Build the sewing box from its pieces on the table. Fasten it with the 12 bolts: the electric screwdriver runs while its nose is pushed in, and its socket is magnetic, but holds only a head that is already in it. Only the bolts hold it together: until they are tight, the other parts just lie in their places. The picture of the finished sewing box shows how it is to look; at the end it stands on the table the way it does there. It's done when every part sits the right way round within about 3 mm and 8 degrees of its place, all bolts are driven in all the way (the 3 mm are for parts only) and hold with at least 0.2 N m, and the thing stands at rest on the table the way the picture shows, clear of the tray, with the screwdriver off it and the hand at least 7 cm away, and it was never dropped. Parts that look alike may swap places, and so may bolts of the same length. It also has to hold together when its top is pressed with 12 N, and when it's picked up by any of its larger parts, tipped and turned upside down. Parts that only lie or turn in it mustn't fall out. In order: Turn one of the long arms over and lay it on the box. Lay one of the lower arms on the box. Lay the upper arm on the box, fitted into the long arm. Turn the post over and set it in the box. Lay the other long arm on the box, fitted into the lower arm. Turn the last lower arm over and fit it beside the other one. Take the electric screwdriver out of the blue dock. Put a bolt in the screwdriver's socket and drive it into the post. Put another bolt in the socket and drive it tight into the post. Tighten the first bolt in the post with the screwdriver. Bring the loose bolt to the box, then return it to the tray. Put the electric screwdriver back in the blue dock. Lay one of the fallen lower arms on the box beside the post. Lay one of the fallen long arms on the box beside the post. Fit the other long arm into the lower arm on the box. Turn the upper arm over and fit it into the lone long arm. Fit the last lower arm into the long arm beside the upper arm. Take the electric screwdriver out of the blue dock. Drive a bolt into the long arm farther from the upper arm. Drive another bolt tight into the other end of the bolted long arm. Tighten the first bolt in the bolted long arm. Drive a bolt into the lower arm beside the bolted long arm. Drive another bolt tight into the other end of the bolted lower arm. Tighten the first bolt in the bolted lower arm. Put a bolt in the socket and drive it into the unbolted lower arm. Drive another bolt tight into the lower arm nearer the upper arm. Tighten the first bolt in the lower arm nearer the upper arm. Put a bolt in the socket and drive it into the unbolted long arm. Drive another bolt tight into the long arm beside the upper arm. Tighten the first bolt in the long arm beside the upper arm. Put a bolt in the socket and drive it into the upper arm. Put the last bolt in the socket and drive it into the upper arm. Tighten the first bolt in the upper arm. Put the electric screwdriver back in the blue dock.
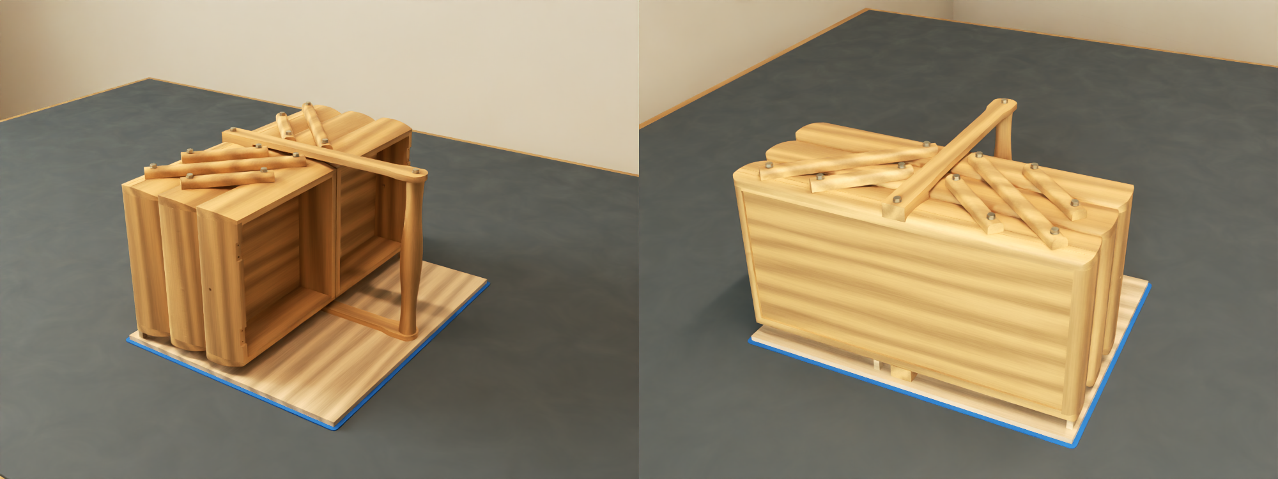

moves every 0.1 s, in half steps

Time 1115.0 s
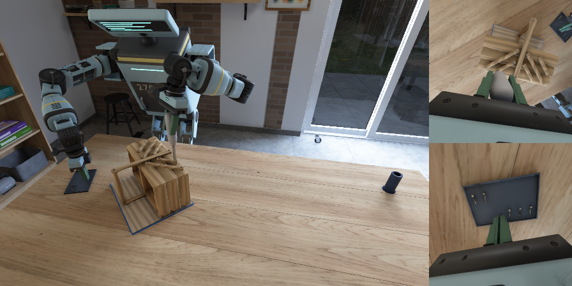C533 R360673443500600500476500597002e322584502 L462602424480597485440500580033e527582475

L500510500
hold
hold
L499510499
hold
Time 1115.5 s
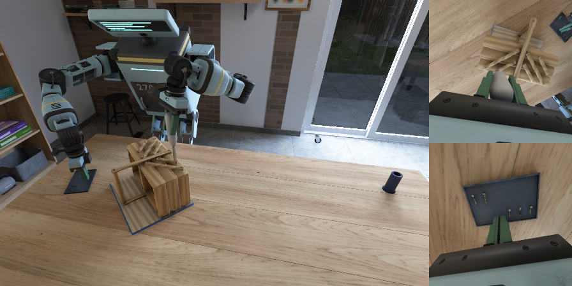C533 R360673443500600500476500597002e322584502 L462602424480597485440500580033e527583475

L500512500
hold
hold
hold
hold
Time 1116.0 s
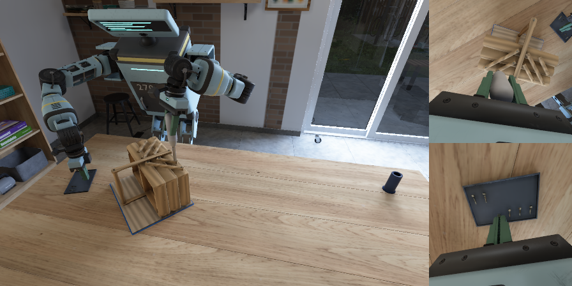C533 R360673443500600500476500597002e322584502 L462602424480597485440500580033e527583475

L499512499
hold
hold
hold
hold
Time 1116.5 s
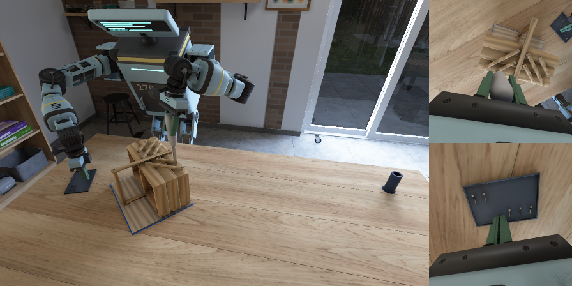C533 R360673443500600500476500597002e322584502 L462603424480597485439500579033e527583475

hold
hold
hold
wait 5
L499506499
L500496500
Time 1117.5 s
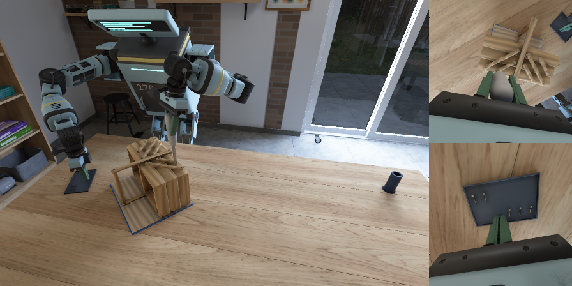C533 R360673443500600500476500597002e322584502 L462602424480597485440500580033e527583475

L500490500
L499490499
L500486500
L500486500
L500492500
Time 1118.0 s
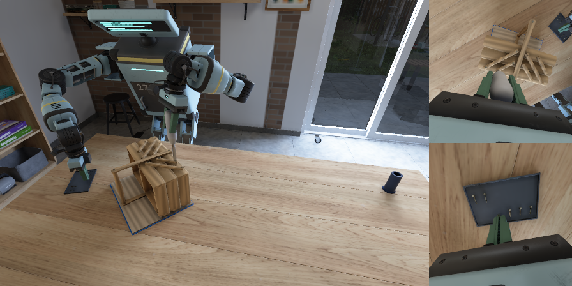C533 R360673443500600500476500597002e322584502 L462600424480597485440500580033e527582475

L500496500
hold
hold
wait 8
L500494500
L500488500
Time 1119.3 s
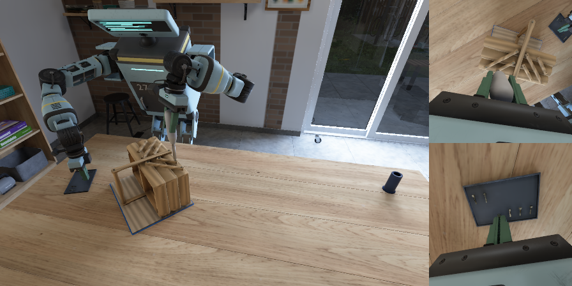C533 R360673443500600500476500597002e322584502 L462599423480597485440500580033e526581475

L499478501
L500470503e496478499
L501468501e500470500
L500472500
L500484500e500482500
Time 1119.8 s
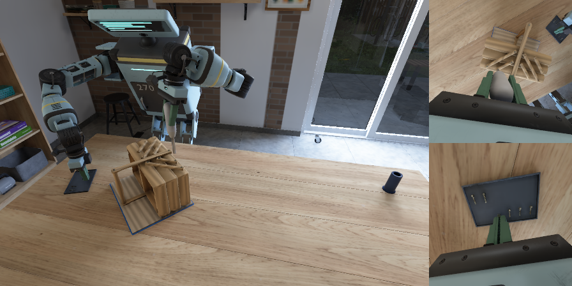C533 R360673443500600500476500597002e322584502 L462592424480597485440500580033e526576475

L499488499
hold
hold
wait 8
R500498500499502501500
R500496500499504501500
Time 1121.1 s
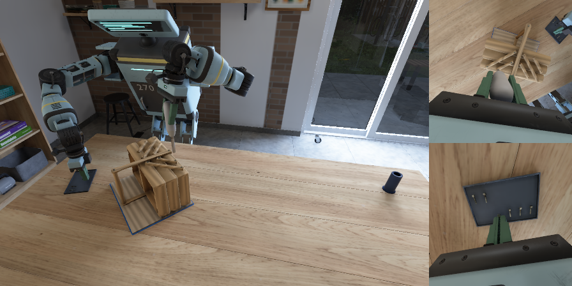C533 R360673443500600500477500597002e322584502 L462592423480597485440500580033e526575475

R500492503500508503500
R500488506500516506500
R503486509498522510500
R503488511498528513500
R501490513500532514500
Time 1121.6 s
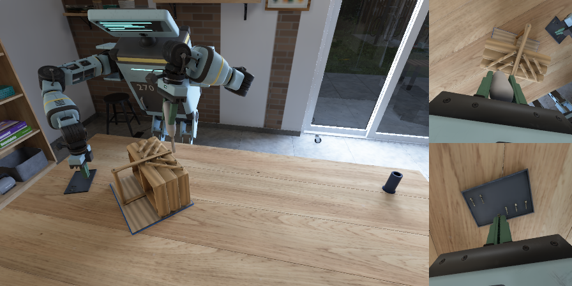C533 R360670445493600499494501600002e323580501 L462592423480597485440500580033e526575475

R501490513501534516500
R503488514501534516500
R503488514503534514500
R503490514505534514500
R504490516505534514500e527488488
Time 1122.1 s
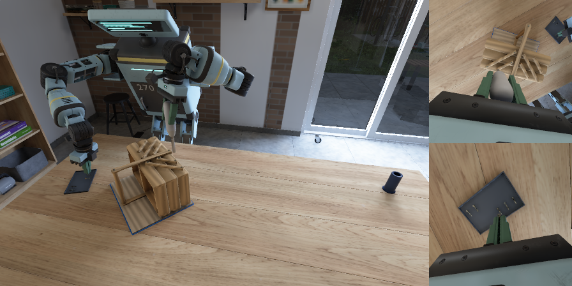C533 R360667449480598505526500597002e329577499 L462592423480597485440500580033e526575475

R504488516505534514500
R504488516505534514500
R504488516507534513500
R504488516508534511500
R504488516508534511500
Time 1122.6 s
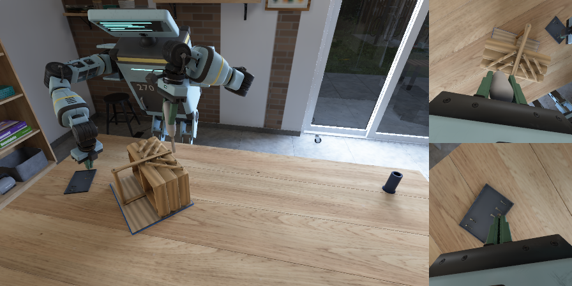C533 R361664453471594519556500583002e335576496 L462592423480597485440500580033e526575475

R505488517510534513500
R508488517511534512500
R508490517511534509500
R507488516511534509500
R508488517513534510500
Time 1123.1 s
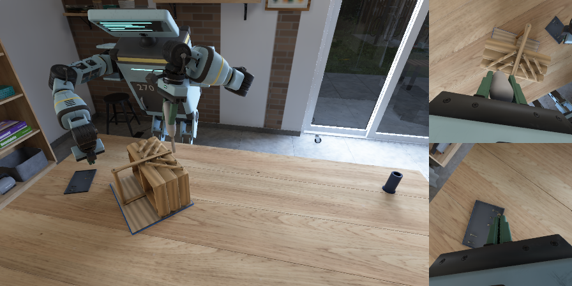C533 R363660458472587539582500558002e341579494 L462592423480597485440500580033e526575475

R508488517513534507500
R510488516514534506500
R510486516514534506500
R512488516514534506500
R511486514513534504500
